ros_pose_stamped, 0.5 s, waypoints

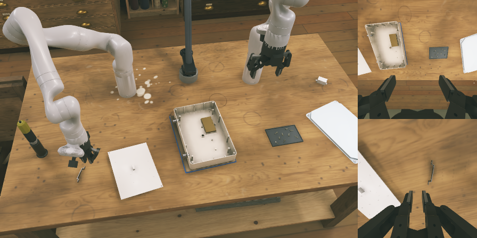R 495 -495 92, 0 1 -100, -27 -96 -1, 20. L 411 207 383, 0 0 -100, 0 100 0, 85. Camera 1148 -214 1131, -61 8 -79, 14 99 0
right_pose: {position: {x: 0.4952, y: -0.4953, z: 0.0921}, orientation: {x: -0.990, y: 0.139, z: 0.000, w: 0.003}}
right_gripper: {position: 0.0200}
left_pose: {position: {x: 0.4109, y: 0.2067, z: 0.3834}, orientation: {x: 0.000, y: 1.000, z: -0.002, w: 0.001}}
left_gripper: {position: 0.0854}

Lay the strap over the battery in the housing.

right_pose: {position: {x: 0.5137, y: -0.5480, z: 0.0675}, orientation: {x: -0.987, y: 0.160, z: 0.001, w: 0.002}}
left_pose: {position: {x: 0.4109, y: 0.2066, z: 0.3834}, orientation: {x: 0.000, y: 1.000, z: -0.002, w: 0.001}}
